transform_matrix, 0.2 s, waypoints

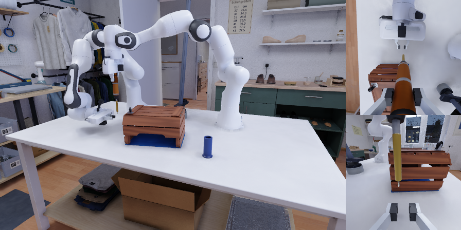R 421 -284 94, -18 98 -5, 98 18 0, 18. L 405 -251 327, 1 -3 -100, -97 -23 -1, 31. Camera 1372 522 468, -88 -37 -29, -39 92 -1
right matrix: -0.011 0.983 -0.184 0.421 0.046 0.184 0.982 -0.284 0.999 0.003 -0.047 0.094; gripper: 0.018
left matrix: 0.228 -0.974 0.012 0.405 -0.973 -0.228 -0.027 -0.251 0.029 -0.005 -1.000 0.327; gripper: 0.031

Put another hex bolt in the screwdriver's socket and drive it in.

right matrix: -0.036 0.963 -0.267 0.417 0.120 0.269 0.956 -0.319 0.992 0.003 -0.126 0.097; gripper: 0.014
left matrix: 0.227 -0.974 0.013 0.372 -0.973 -0.227 -0.027 -0.226 0.030 -0.007 -1.000 0.346; gripper: 0.000
